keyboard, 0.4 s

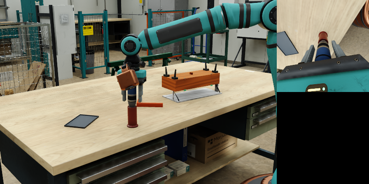R -32 385 1303, -1 100 -1, 96 1 -28, 58. Camera 505, 0 26 96, 100 2 0

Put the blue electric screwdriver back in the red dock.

> r45 s1
